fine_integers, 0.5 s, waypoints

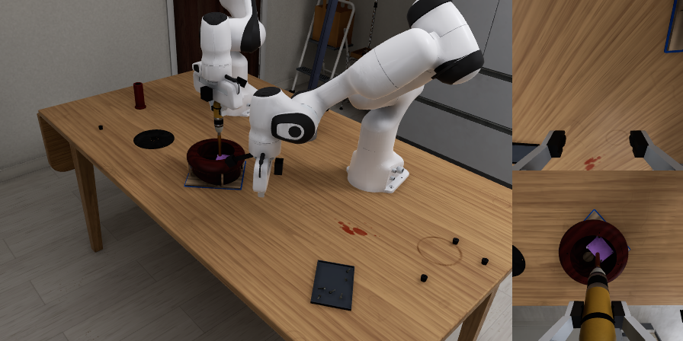R 426 14 240, -2 0 -100, 0 100 0, 30. L 467 276 114, 0 0 -100, -76 -66 0, 71. Camera 1236 1090 859, -57 -63 -53, -75 66 3
42597,1439,23959,-16,-31248,-59,2953,46738,27616,11379,-28552,13031,-30,7060

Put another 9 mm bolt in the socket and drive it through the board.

39109,1881,23325,-12,-31053,-11,0,46735,27613,11388,-28560,13039,-44,7060
